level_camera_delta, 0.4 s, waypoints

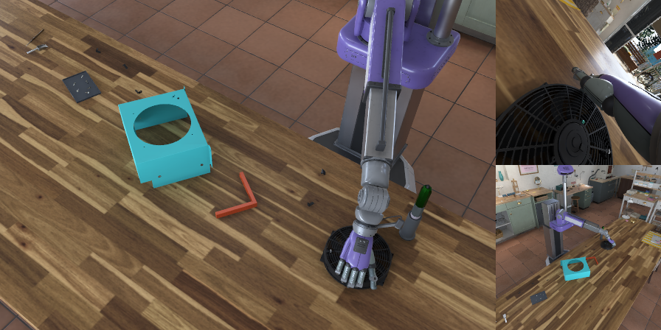R 303 1327 700, -5 100 1, -30 -1 -95, 0, tips 64 95 80, 23 89 110, 5 93 116, -13 86 111, -33 77 96. Base. Camera 1344, 0 77 63, 100 0 0

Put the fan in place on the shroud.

R502500548501518501500t500500500i500498500m500499500r500497500l500501500 B500500500
